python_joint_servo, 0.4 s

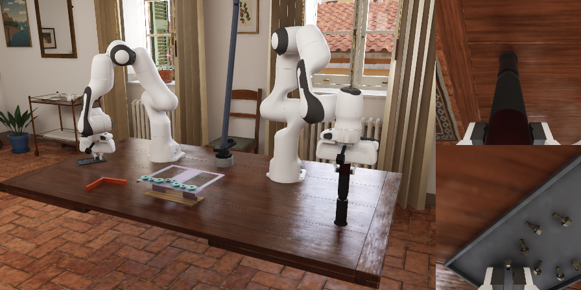R joints -20 24 -26 154 66 12 56, 238 -669 17, 0 0 -100, 26 -96 0, 8. L joints -3 2 -40 137 2 42 -44, 425 694 207, -1 0 -100, -1 -100 0, 37. Camera 1797 916 669, -85 -45 -27, -46 89 -1
right.servo_j([-0.341, 0.412, -0.459, 2.685, 1.144, 0.201, 0.974])
right.gripper.move(0.008)
left.servo_j([-0.052, 0.034, -0.691, 2.393, 0.028, 0.726, -0.763])
left.gripper.move(0.037)

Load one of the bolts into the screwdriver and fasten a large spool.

right.servo_j([-0.345, 0.414, -0.454, 2.683, 1.151, 0.200, 0.968])
right.gripper.move(0.000)
left.gripper.move(0.027)
